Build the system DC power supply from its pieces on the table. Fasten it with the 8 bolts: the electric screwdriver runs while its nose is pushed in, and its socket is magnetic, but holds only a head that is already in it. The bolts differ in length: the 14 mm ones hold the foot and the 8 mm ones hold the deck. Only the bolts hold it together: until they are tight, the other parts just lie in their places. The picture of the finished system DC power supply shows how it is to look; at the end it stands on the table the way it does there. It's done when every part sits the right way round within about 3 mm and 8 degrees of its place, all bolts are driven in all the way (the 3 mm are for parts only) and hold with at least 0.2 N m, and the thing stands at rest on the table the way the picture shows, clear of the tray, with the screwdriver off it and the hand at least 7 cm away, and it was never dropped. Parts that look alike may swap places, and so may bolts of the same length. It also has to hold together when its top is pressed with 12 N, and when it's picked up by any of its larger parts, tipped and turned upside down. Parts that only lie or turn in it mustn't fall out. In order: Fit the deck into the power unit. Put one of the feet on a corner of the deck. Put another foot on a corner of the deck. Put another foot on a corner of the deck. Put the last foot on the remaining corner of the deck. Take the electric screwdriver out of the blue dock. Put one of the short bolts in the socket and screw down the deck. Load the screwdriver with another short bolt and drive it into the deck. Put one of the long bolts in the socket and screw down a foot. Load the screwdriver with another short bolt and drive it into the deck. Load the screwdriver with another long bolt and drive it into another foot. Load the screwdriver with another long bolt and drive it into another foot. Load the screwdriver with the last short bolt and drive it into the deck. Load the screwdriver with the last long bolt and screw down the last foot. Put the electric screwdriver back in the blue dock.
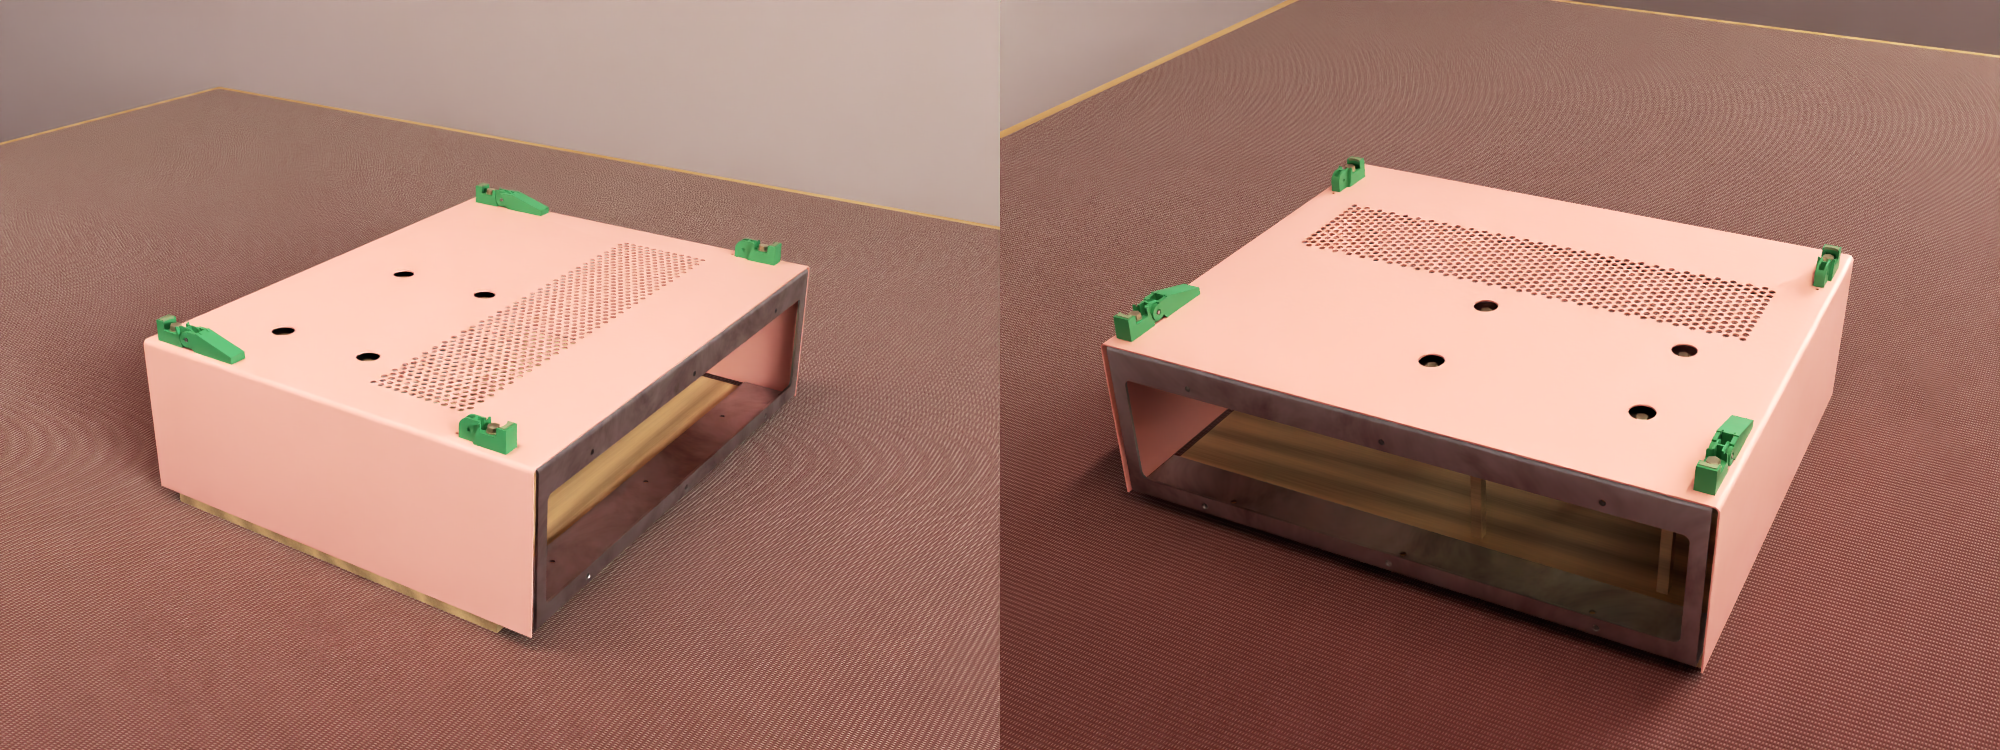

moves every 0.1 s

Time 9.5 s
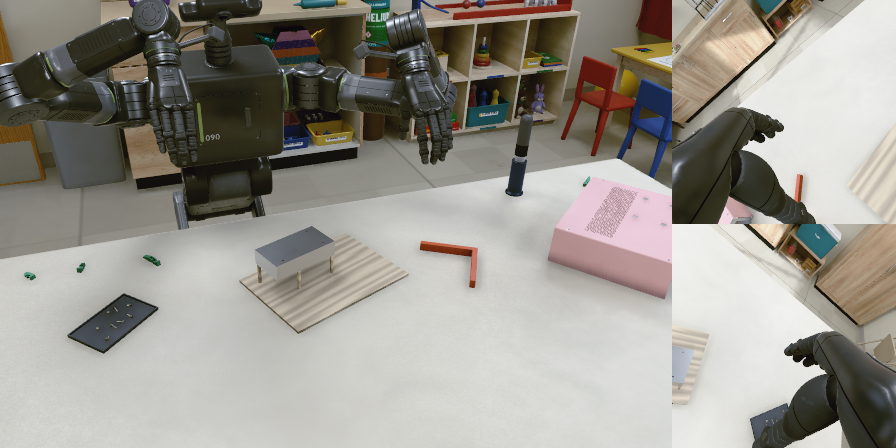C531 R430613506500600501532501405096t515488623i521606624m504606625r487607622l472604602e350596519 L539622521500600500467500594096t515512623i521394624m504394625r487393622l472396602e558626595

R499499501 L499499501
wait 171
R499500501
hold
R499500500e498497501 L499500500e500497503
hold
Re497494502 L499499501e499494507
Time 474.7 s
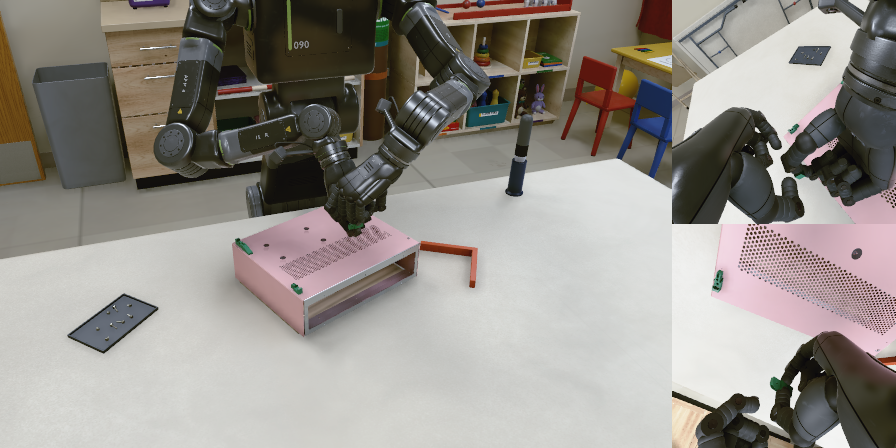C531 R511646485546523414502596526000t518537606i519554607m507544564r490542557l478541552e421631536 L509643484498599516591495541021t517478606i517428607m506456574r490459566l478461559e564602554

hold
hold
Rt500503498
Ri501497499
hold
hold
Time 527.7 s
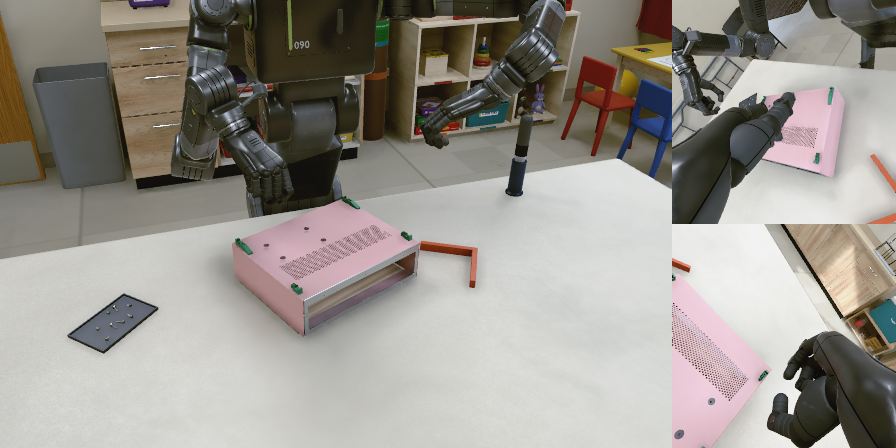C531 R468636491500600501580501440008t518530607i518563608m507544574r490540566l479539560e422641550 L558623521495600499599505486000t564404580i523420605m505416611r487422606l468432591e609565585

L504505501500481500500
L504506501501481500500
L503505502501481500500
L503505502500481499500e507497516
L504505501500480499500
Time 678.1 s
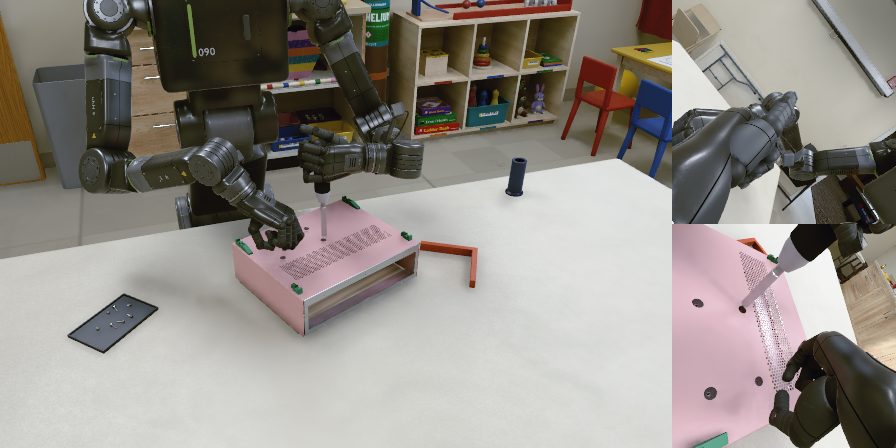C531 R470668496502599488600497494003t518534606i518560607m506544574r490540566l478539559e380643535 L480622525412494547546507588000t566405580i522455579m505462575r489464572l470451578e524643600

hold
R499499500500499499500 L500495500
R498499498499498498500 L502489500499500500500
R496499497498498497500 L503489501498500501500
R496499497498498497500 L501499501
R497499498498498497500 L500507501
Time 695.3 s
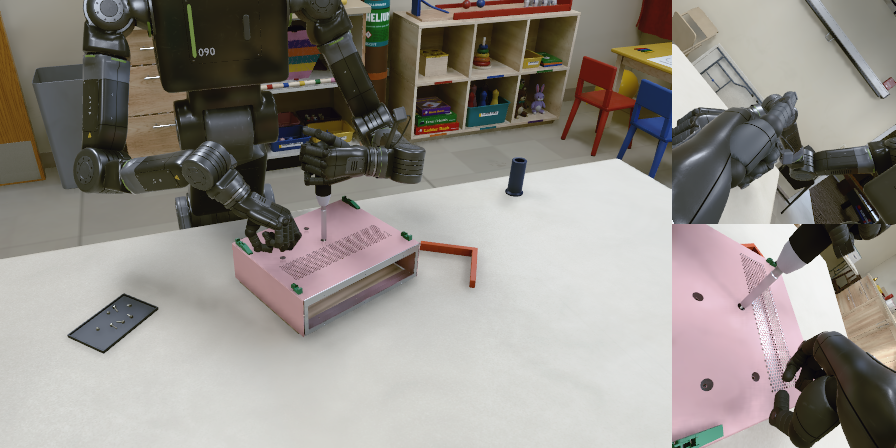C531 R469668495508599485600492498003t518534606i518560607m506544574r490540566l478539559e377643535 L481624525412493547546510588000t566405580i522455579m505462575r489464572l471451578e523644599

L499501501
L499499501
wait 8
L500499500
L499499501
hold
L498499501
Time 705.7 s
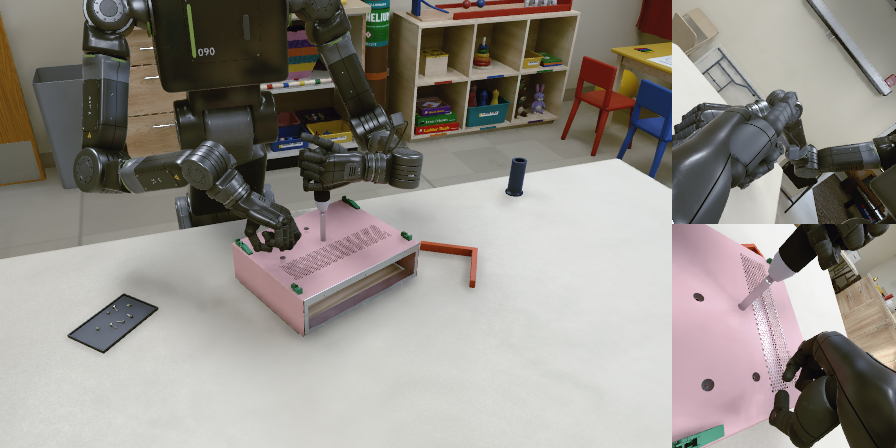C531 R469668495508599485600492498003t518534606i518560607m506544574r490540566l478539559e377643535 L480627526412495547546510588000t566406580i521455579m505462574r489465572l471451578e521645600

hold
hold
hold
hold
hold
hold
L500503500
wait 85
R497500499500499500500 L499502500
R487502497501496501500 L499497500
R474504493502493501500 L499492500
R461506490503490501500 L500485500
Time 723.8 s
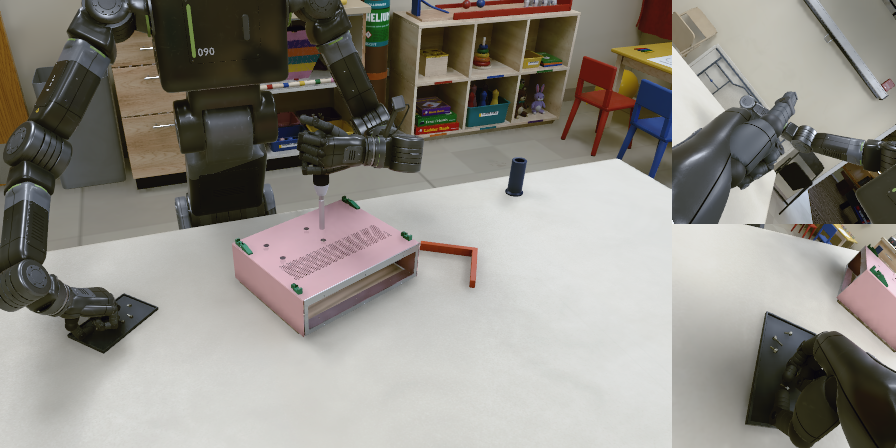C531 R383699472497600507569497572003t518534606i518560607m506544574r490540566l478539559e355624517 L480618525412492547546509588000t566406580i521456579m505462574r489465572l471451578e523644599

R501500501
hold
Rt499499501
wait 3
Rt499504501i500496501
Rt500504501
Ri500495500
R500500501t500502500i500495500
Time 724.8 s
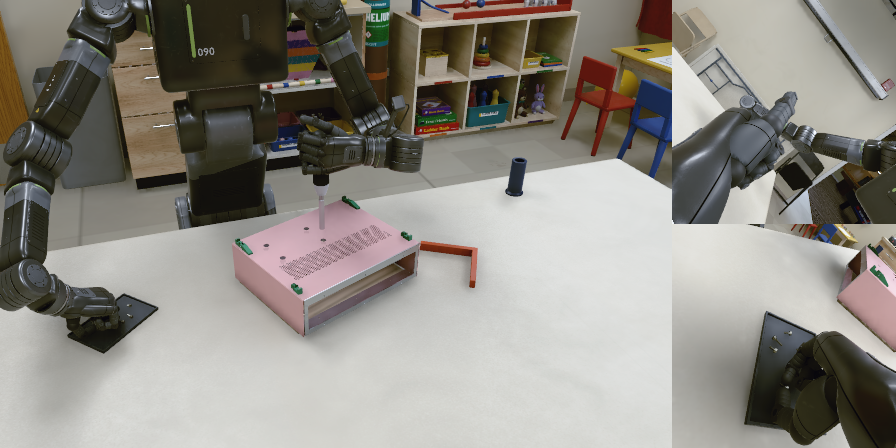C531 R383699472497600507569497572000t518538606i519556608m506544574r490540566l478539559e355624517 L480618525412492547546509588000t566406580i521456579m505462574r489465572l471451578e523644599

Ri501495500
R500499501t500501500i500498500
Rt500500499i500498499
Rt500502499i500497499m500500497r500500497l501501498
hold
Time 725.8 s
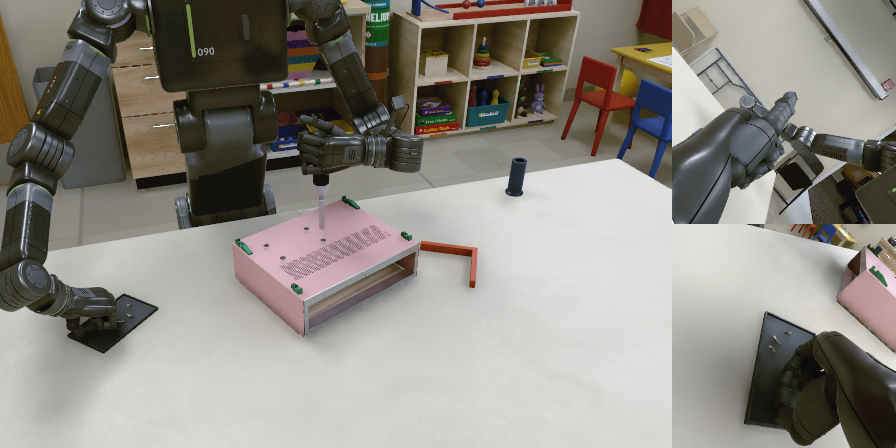C531 R383699472497600507569497572000t518539606i520551608m507544568r490540561l479540555e356625517 L480618525412492547546509588000t566406580i521456579m505462574r489465572l471451578e523644599

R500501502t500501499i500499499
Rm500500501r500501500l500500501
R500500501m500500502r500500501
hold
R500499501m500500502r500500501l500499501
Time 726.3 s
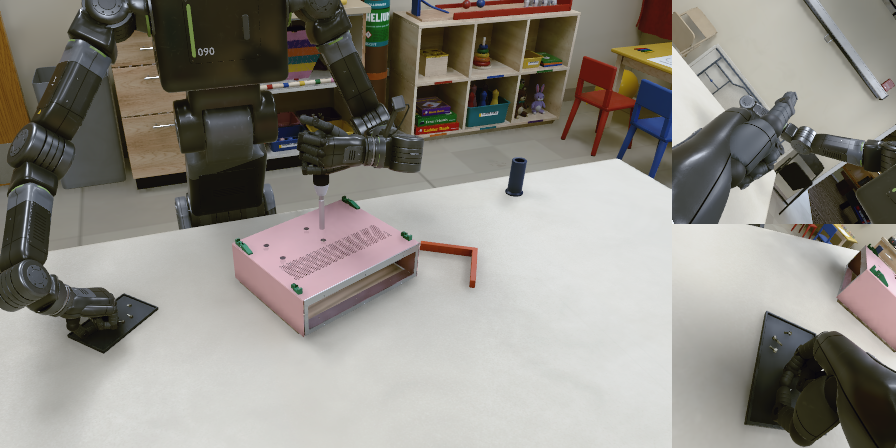C531 R383699472497600507569497572000t517538606i520551607m507544569r490541562l479540556e356625517 L480618525412492547546509588000t566406580i521456579m505462574r489465572l471451578e523644599

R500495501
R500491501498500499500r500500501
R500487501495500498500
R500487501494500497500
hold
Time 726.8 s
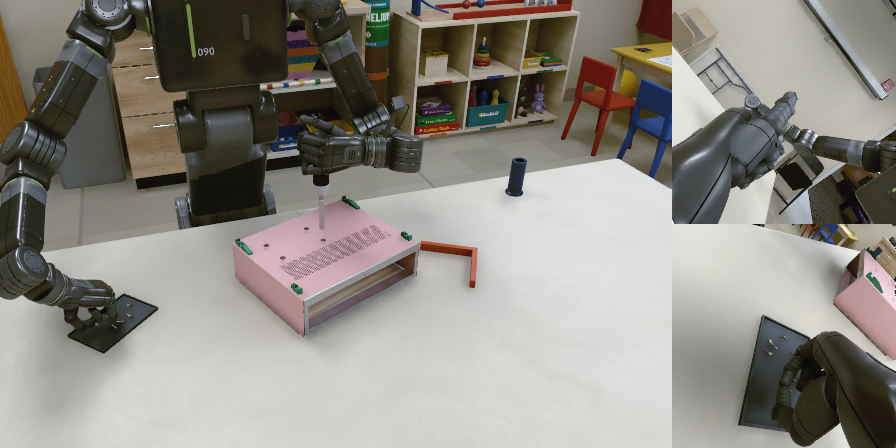C531 R383695472500600501569499573000t517538606i520551608m507544570r490541563l478539556e351625520 L480618525412492547546509588000t566406580i521456579m505462574r489465572l471451578e523644599

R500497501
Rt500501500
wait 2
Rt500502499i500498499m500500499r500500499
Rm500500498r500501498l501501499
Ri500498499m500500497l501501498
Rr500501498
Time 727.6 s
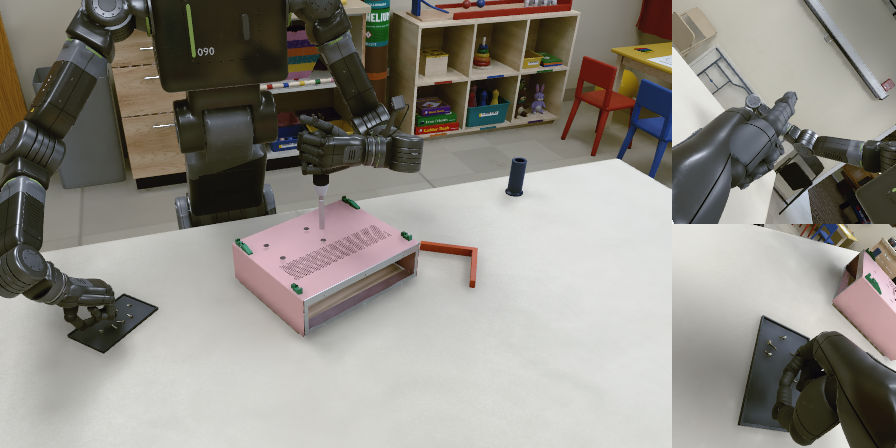C531 R383695472500600501569499572000t517539605i519551607m507544568r490541561l479540555e350625521 L480618525412492547546509588000t566406580i521456579m505462574r489465572l471451578e523644599

Rm500500498r500500498
Rl500500499
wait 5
R500492501501500501500i500499499
R500482501503500502500t500501500i500501500m500500502r500500502l500500502
R500476501504500502500t500496501i499508501r500500504l500499504
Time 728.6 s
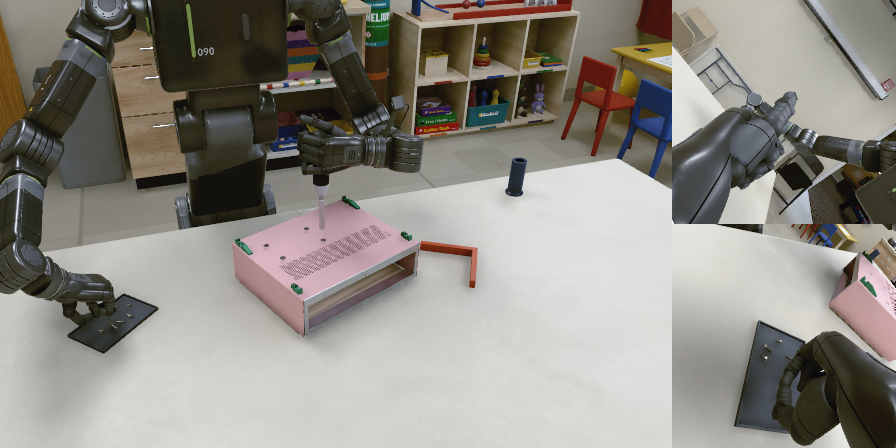C531 R383691472498600504569498572000t517540605i519551607m507544568r490541560l479540555e350624520 L480618525412492547546509588000t566406580i521456579m505462574r489465572l471451578e523644599

R500475501504500502500t500494502i499510501m499500507r500499504l500499503
R500482501503500501500t500494501r500500502
R500491501r500500502l500500502
Rm500500502r500500502
hold
Rr500500502l500500501
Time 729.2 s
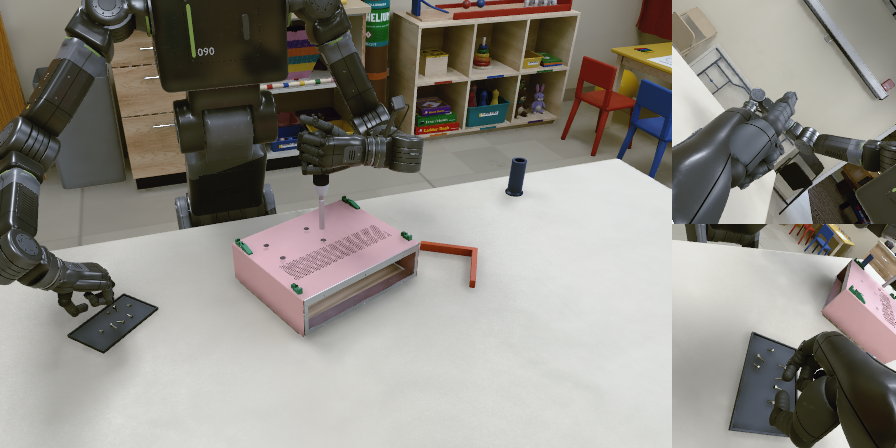C531 R383685472497600507569497572004t517533607i518561608m506544574r490541565l478539559e349623519 L480618525412492547546509588000t566406580i521456579m505462574r489465572l471451578e523644599

Rr500500501
hold
hold
hold
R500498501
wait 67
R500500500500501500500
R500501497499505500500
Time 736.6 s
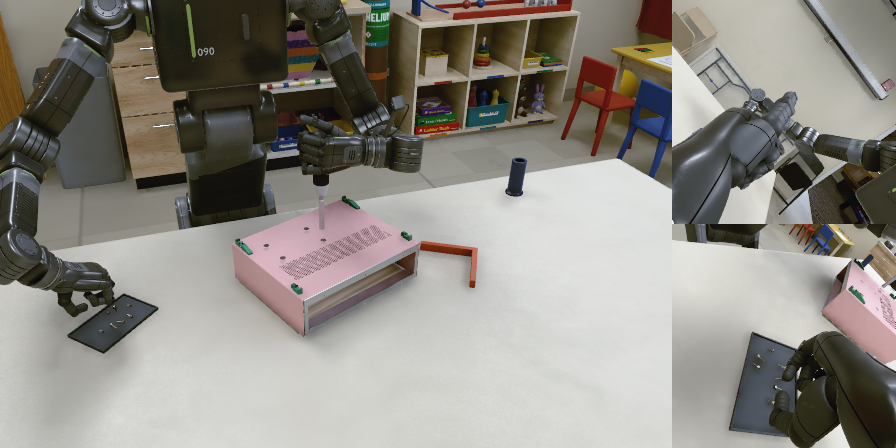C531 R382685472497600507569496572004t517533607i518561608m506544574r490541566l478539559e349623519 L480618525412492547546509588000t566406580i521456579m505462574r489465572l471451578e523644599

R499502493498511500500
R498503490498516499500
R497504488498519499500
R497505488497520499500
R497505488497520499500
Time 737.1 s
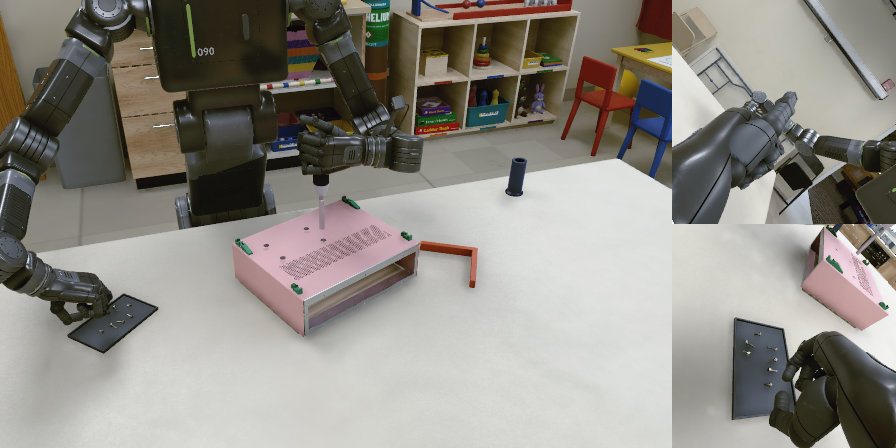C531 R381687467500600505586498551004t517533607i518561608m506544574r490541566l478539559e347624521 L480618525412492547546509588000t566406580i521456579m505462574r489465572l471451578e523644599

R498505487497520499500
R498505487497520499500
R498505488497520499500
R498505488497520500500
R499504488497519500500
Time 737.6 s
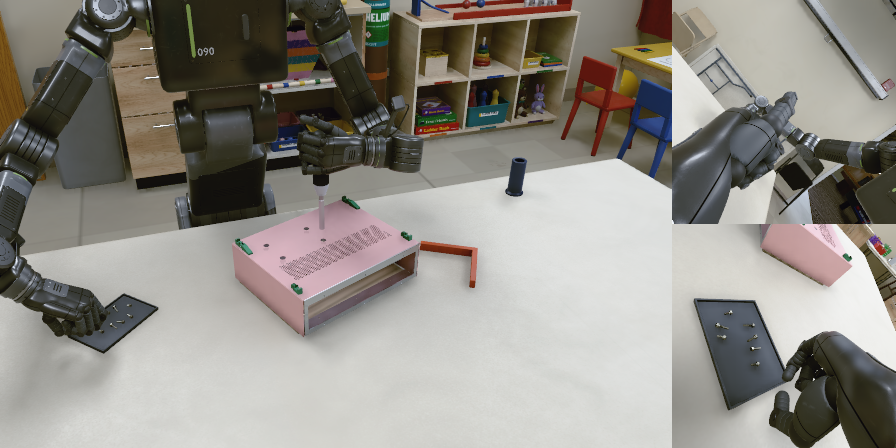C531 R380691460502600500598498517004t517533607i518561608m506544574r490541566l478539559e345626526 L480618525412492547546509588000t566406580i521456579m505462574r489465572l471451578e523644599

R499504489497517499500
R500503492498514499500
R500501495498509500500
R500499498499505500500
hold
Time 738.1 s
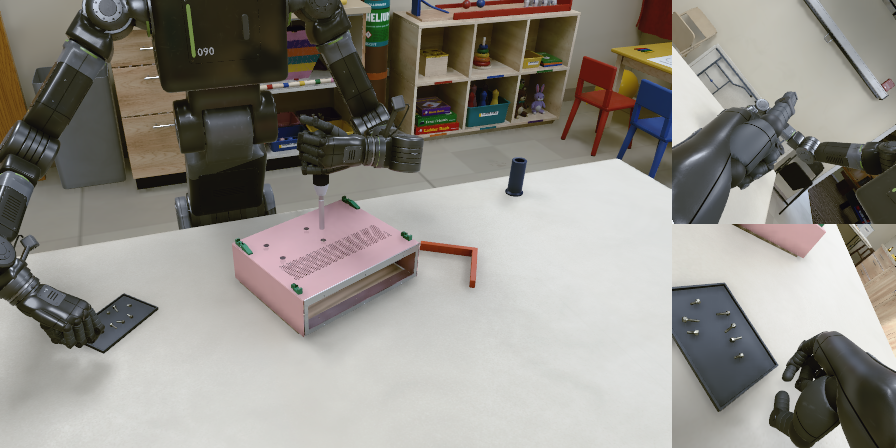C531 R380692456503600496600497496004t517533607i518561608m506544574r490541566l478539559e344628529 L480618525412492547546509588000t566406580i521456579m505462574r489465572l471451578e523644599

hold
hold
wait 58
R501499502500499500500
R502496506501495499500
R503493512502491499500
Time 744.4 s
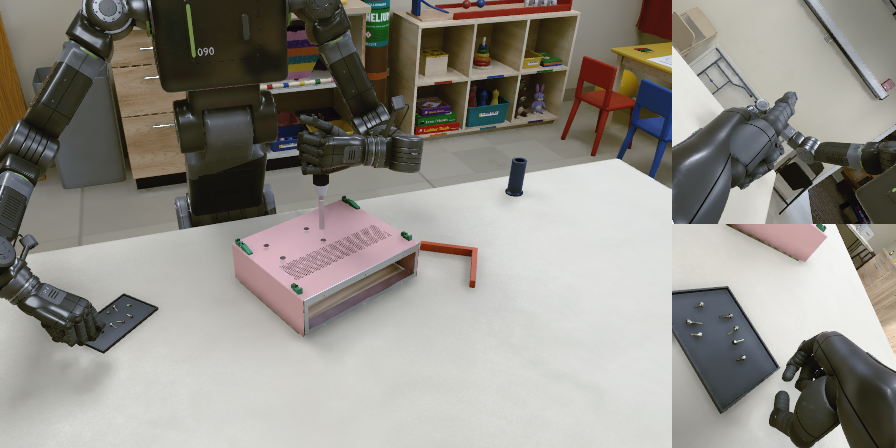C531 R380692457504600498600496500004t517533607i518561608m506544574r490541566l478539559e344628529 L480618525412492547546509588000t566406580i521456579m505462574r489465572l471451578e523644599

R505489517504487498500
R507487522505485498500
R509486523505484498500
R508487523505484498500
R507489518504487498500
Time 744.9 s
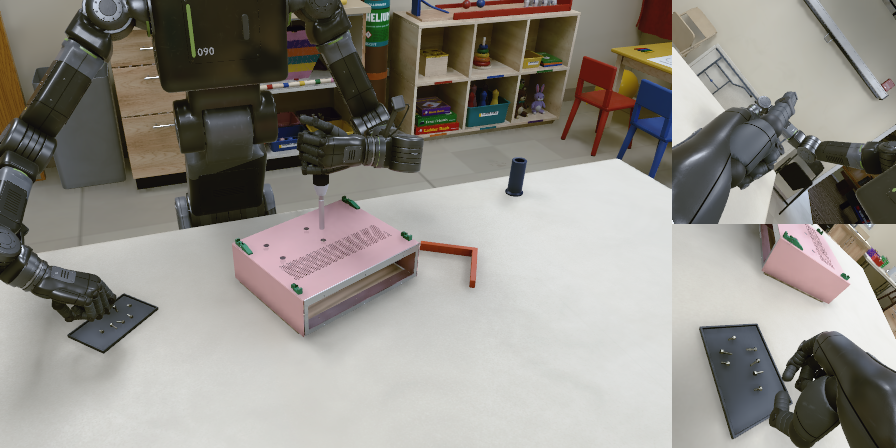C531 R384686468506600506596492526004t517533607i518561608m506544574r490541566l478539559e343627528 L480618525412492547546509588000t566406580i521456579m505462574r489465572l471451578e523644599

R504491513503491498500
R502495507
R501498503
hold
hold
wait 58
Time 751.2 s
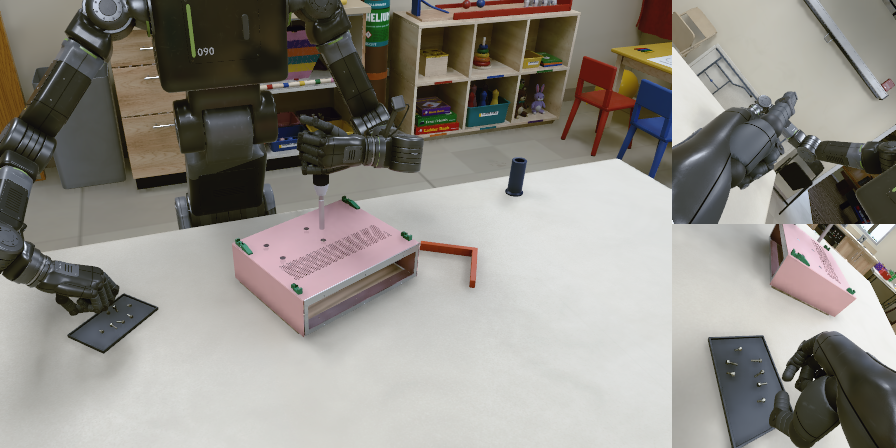C531 R385685470507599509595490531004t517533607i518561608m506544574r490541566l478539559e343626528 L480618525412492547546509588000t566406580i521456579m505462574r489465572l471451578e523644599

R500508501
R500519501
R500527501501501501500
R501529500
R500523500
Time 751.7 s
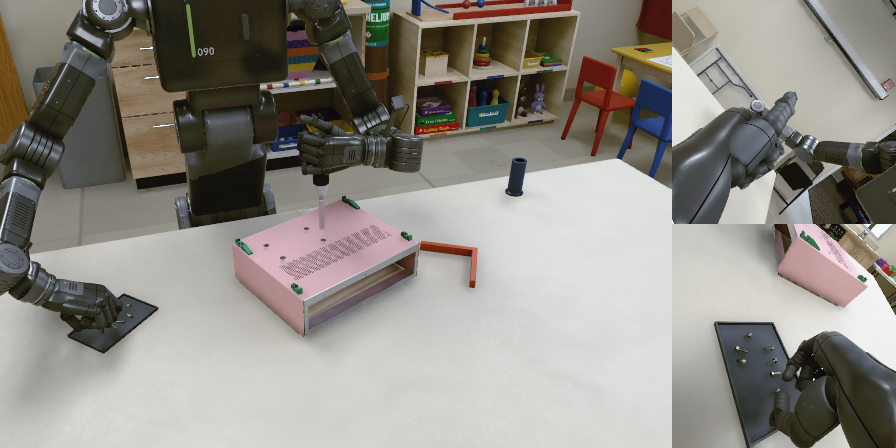C531 R385696470507599510595490530004t517533607i518561608m506544574r490541566l478539559e347628527 L480618525412492547546509588000t566406580i521456579m505462574r489465572l471451578e523644599

R500516501
R500507500
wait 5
R500500501
hold
hold
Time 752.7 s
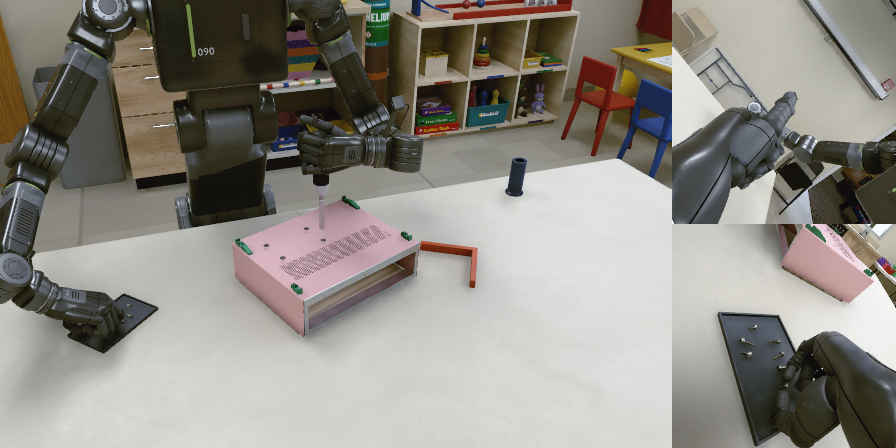C531 R385699470507599510595491530004t517534606i518561608m506544574r490541566l478539559e349629526 L480618525412492547546509588000t566406580i521456579m505462574r489465572l471451578e523644599

hold
Rt500504501i500495500
hold
Rt500504500i500494499
Ri501494499
hold
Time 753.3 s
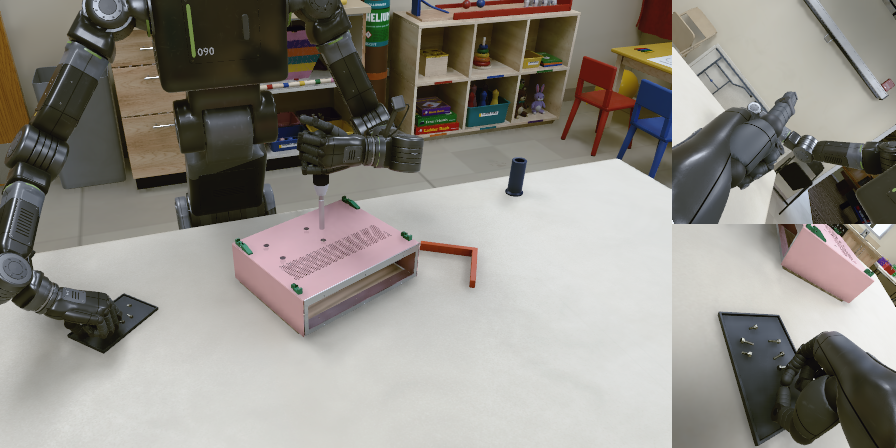C531 R384699470507599510595491530000t517538606i519554608m506543574r490541566l478539559e349629526 L480618525412492547546509588000t566406580i521456579m505462574r489465572l471451578e523644599

Rt500501500i500496500
Rt500502500i500498500
R500500501t500503501
Rt500501500
Rt501501499i501497498m500500499r500500499
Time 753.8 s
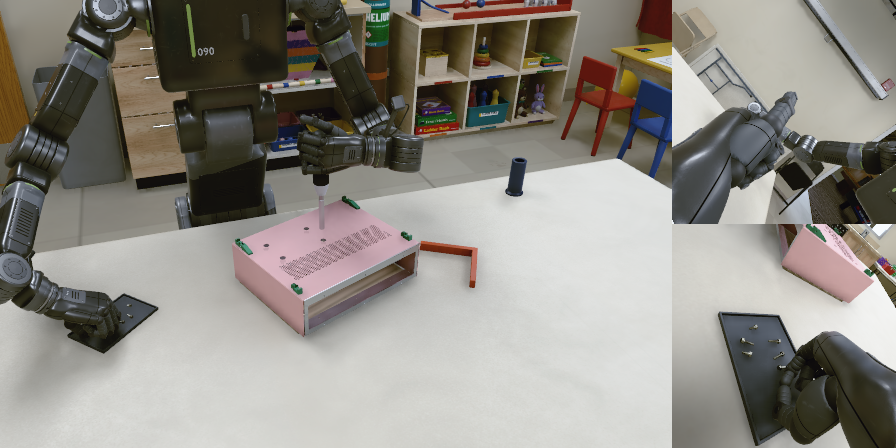C531 R384699470507599510595491530000t517540606i519552608m506543574r490541566l478539559e349629526 L480618525412492547546509588000t566406580i521456579m505462574r489465572l471451578e523644599

Rt501501498i501496497m500500497r500500497l501500498
Rt501502499i501496498
R500499501m500500497r500500497l501500497
Rm500500497r500500497
Rm500500497l500500498
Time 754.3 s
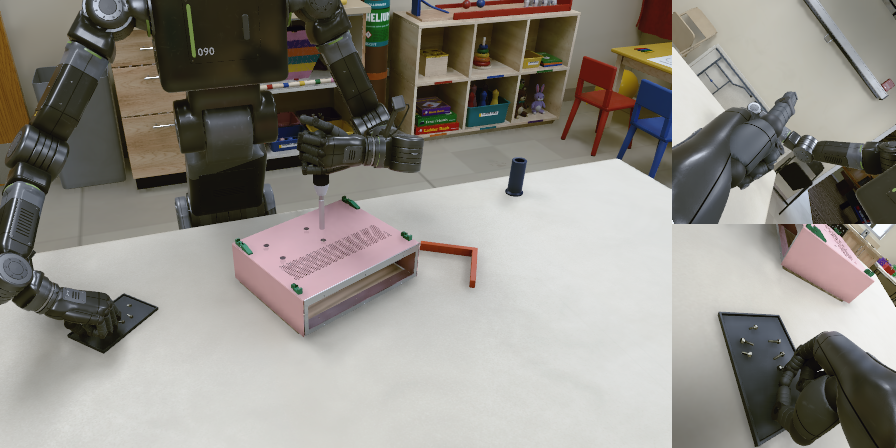C531 R385699470507599510595491530000t518539606i520552608m506544570r490541562l479539556e349629526 L480618525412492547546509588000t566406580i521456579m505462574r489465572l471451578e523644599

R500500500m500500497r500500497l500501498
Rm500500497r499501498
hold
Rl500501499
Re506507504
hold
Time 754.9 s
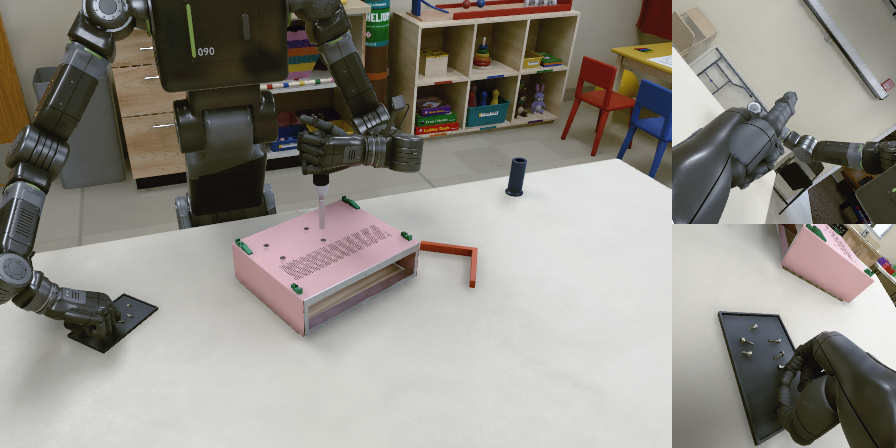C531 R384699470506599510595491530000t518539606i520552608m506544566r490541559l479541554e350630526 L480618525412492547546509588000t566406580i521456579m505462574r489465572l471451578e523644599

R499499501498500504500t500502499
R498499500497500508500i500498498m500500501r500500501l500499501
R498501500498500508500t500501499i500498499m500500502
R498502500498500506500
R498502500t500501500i500499500m500500502r500500501l501500501
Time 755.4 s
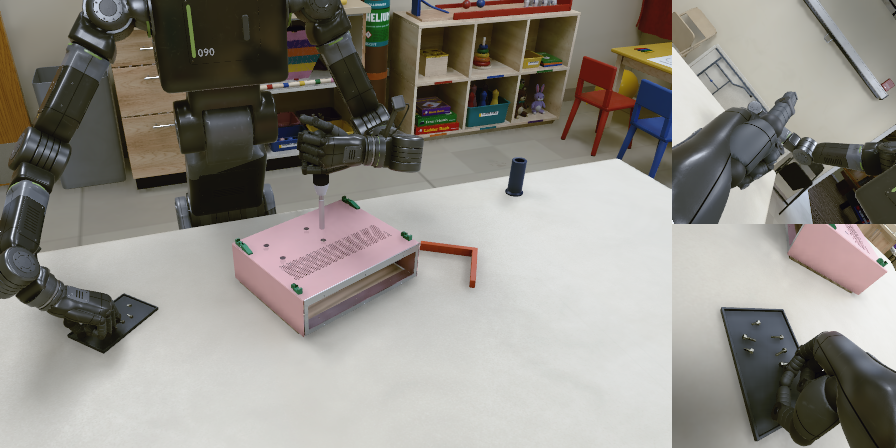C531 R383699470497600506595501530000t518539606i519551607m506544568r490541560l478540555e349631528 L480618526412492547546509588000t566406580i521456579m505462574r489465572l471451578e523644599

R498502500499500502500m500500502r500500502
Rl501500502
R499501500
R499497501
R499492501499500499500
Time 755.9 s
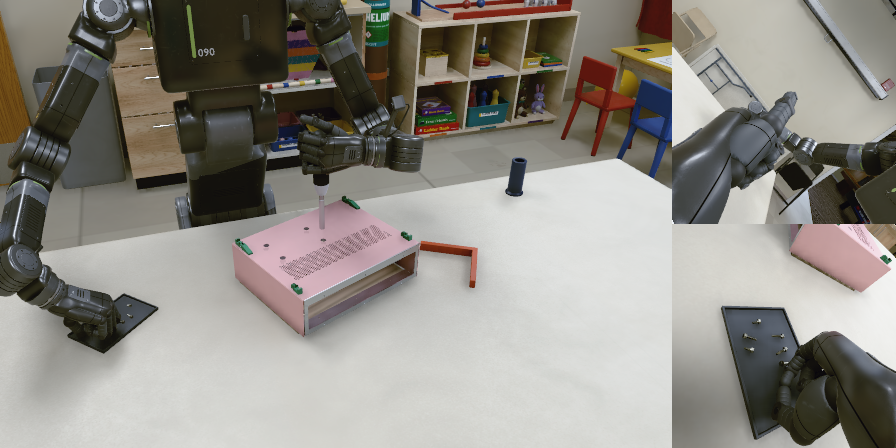C531 R383699470495600506595503530000t518539606i519552608m506543570r490541562l479540557e349631528 L480618526412492547546509588000t566406580i521456579m505462574r489465572l471451578e523644599

R499488501497500496500m500500501
R499487501496500495500t500501499
R500491501
hold
hold
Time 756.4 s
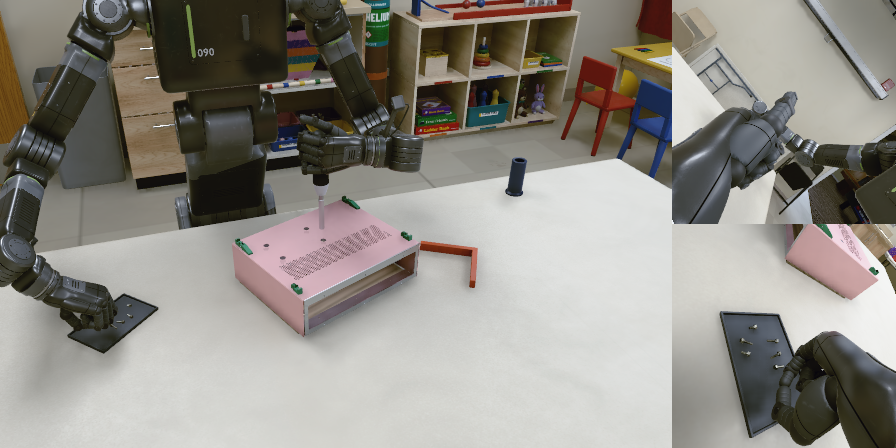C531 R383695470500600502595500530000t518539606i519552608m506543570r490541562l479540557e346631531 L480618525412492547546509588000t566406580i521456579m505462574r489465572l471451578e523644599

hold
hold
hold
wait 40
L496499498501500499500
L485499492505501499500
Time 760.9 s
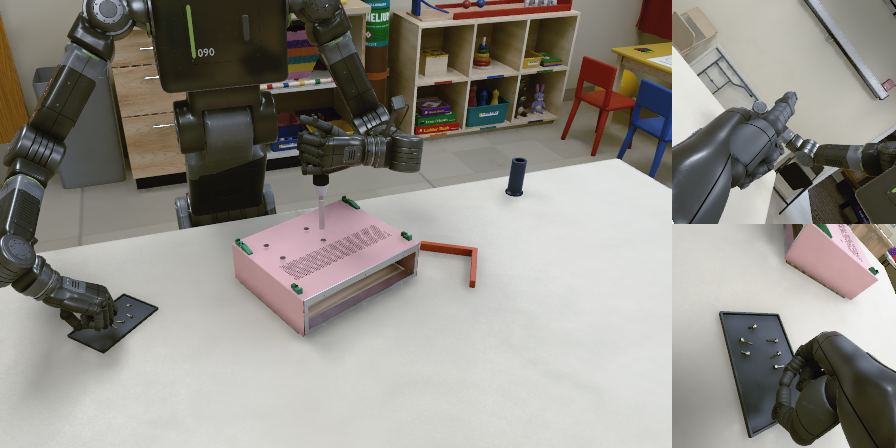C531 R383695470500600502595499530000t518539606i519552608m506543570r490541562l479540557e346631531 L479618525412492547546509588000t566406580i521456579m505462574r489465572l471451578e523644598

R501494503499499499500 L473498484510502498500
R503484508498498499500 L461497476514503497500
R505473514496497499500 L453497472517502496500
R508462520495496498500 L449499473518502496500
R510454523494495497500 L448501476518501494500
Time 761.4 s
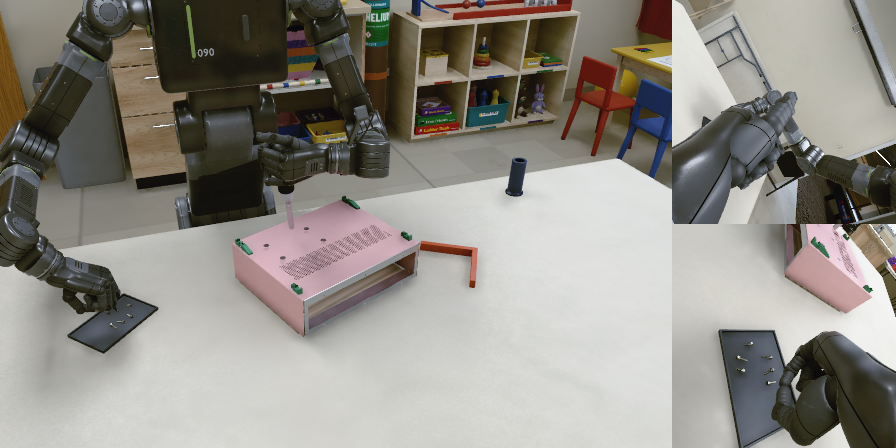C531 R385685474502600496594499534000t518539606i519552608m506543570r490541562l479540557e339630536 L460617513414483548550484585000t566406580i521456579m505463574r489465572l471451578e518644586

R510450525495495497500 L450503479518500493500
R510449525495495498500 L450506482517500492500e494491476
R510449524494495498500 L448510484517499490500e500488475
R511450523494495497500 L448514486516497489500e502486474
R510451524495494497500 L448519487516496488500
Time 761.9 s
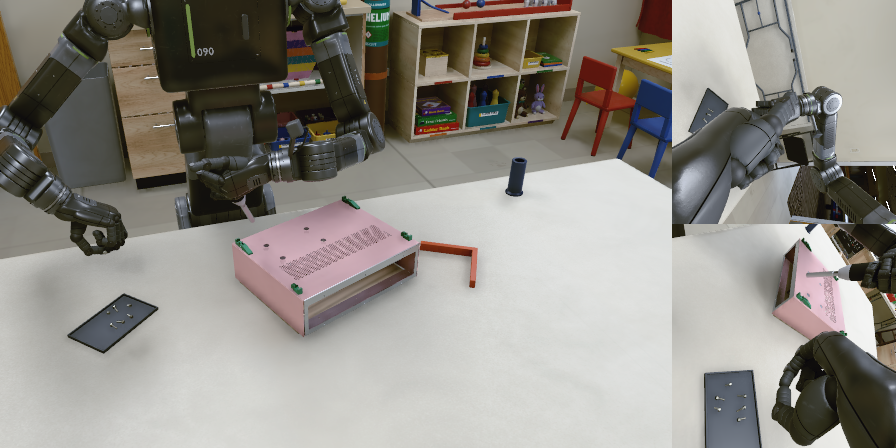C531 R390660486507599486591500542000t518539606i519552608m506543570r490541562l479540557e328625543 L433622503412481543546453575000t566406580i521456579m505463574r489465572l471451578e514639573

R511451525495494497500 L452524489515495487500
R512451526494495497500 L456529491514493485500
R512450526494495498500 L461534492512492484500
R512450526495494498500e495491495 L470536492509490484500
R512450524495494498500 L479536492507490485500
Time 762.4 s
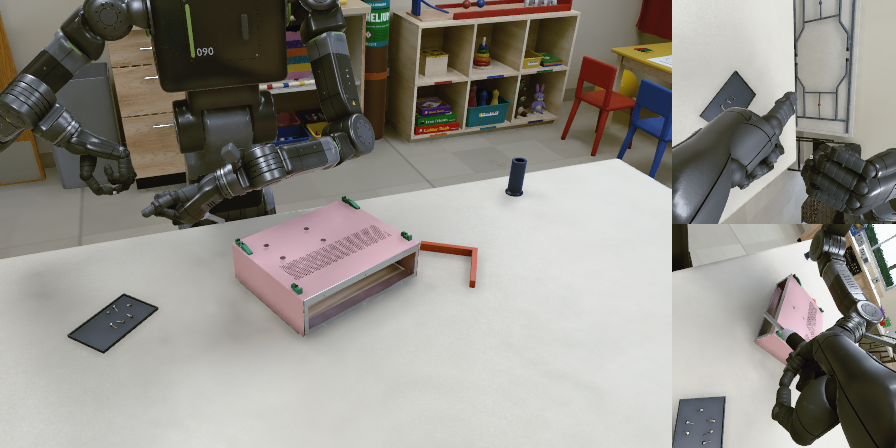C531 R396635498513596476586501551000t518539606i519552608m506543570r490541562l479540557e323619543 L411638497405494529524428565000t566406580i521456579m505463574r489465572l471451578e506637565

R512450523494495497500 L488530493505491488500
R513462518494495497500 L495521494503494491500
R515492508495495498500 L499510498501497495500
R517520497497496498500
R515538488
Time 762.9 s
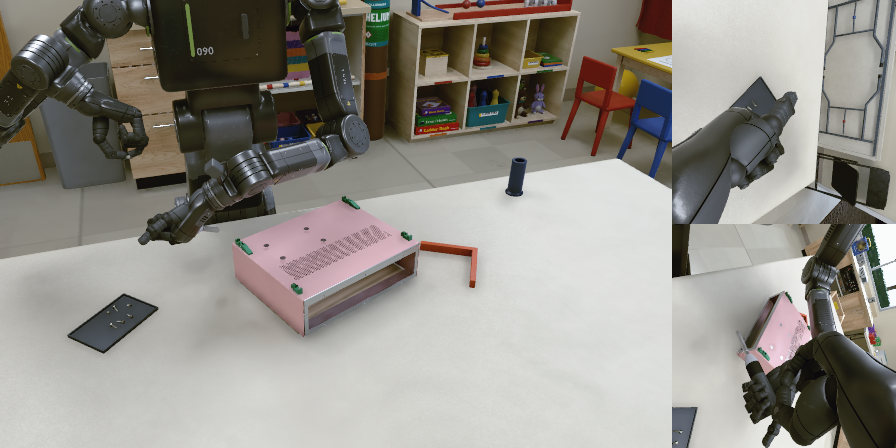C531 R403624504519593469581503558000t518539606i519552608m506543570r490541562l479540557e325618539 L407648494402505521510423564000t566406580i521456579m505463574r489465572l471451578e504637564

R512541486
R509534489
R507523493 L501498500501500499500
hold
R501503500
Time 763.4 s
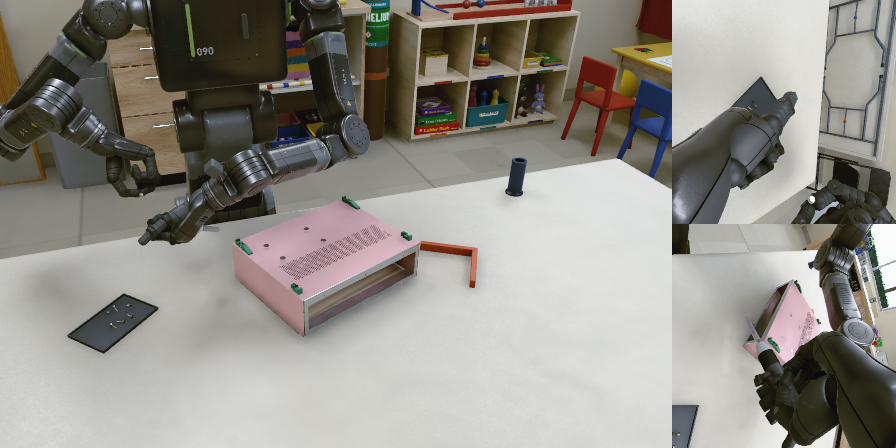C531 R407639498520593469581502558000t518539606i519552608m506543570r490541562l479540557e328624542 L407648494402505521510423563000t566406580i521456579m505463574r489465572l471451578e504637564

L501499501500500499500
R501499501
hold
hold
hold
hold
hold
hold
hold
hold
hold
L500498501
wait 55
L502498500
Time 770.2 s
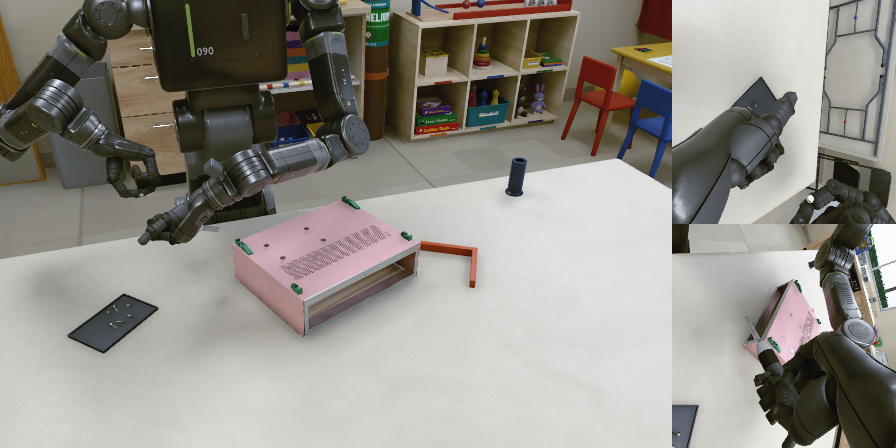C531 R407640498520593469581502558000t518539606i519552608m506543570r490541562l479540557e328624542 L407648494402505521509423563000t566406580i521456579m505463574r489465572l471451578e504637564

L510494494501497501500
L520488486501493504500
L530482478501488507500
L535477473501486510500e514501506
L538475471502485511500
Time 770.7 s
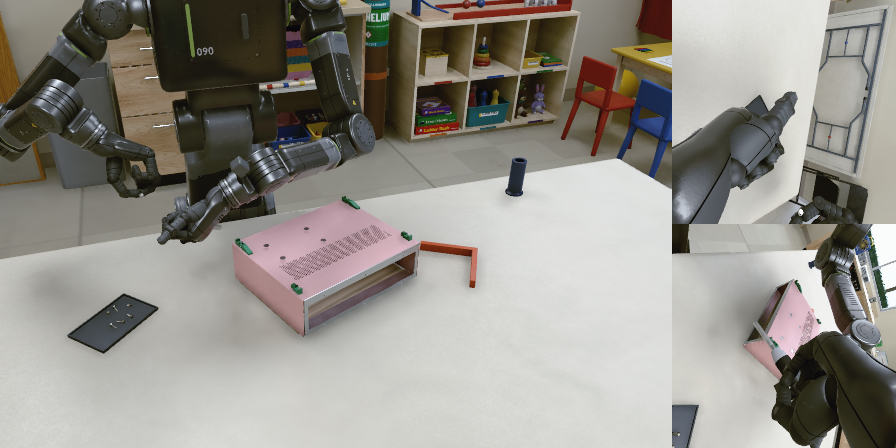C531 R407640498520593469581502558000t518539606i519552608m506543570r490541562l479540557e328624542 L418642485400495506508423564000t566406580i521456579m505463574r489465572l471451578e508637566

L540474471502484510500
L540474471502484511500
L539476471501484511500
R504506497502503499500 L538476470501484511500
R509514492504506497500 L538474470502484511500e512492496
